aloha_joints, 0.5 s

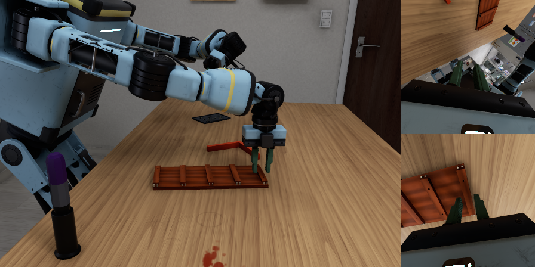R joints 99 16 -86 47 79 -79 -70, 648 -190 33, 0 0 -100, 98 19 0, 27. L joints 94 34 -68 91 -58 86 41, 443 64 212, -49 -60 -63, -3 -71 70, 24. Torso joints 421. Base. Camera 581 -1079 431, -11 94 -32, 99 12 1
[1.644, 0.586, -1.192, 1.583, -1.014, 1.507, 0.715, 0.22, 1.725, 0.288, -1.496, 0.816, 1.376, -1.381, -1.221, 0.24, 0.421, 0.000, 0.000, 0.000]

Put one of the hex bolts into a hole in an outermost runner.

[1.632, 0.811, -1.203, 1.735, -1.198, 1.576, 0.479, 0.08, 1.775, 0.323, -1.470, 0.893, 1.383, -1.454, -1.188, 0.24, 0.421, 0.000, 0.000, 0.000]
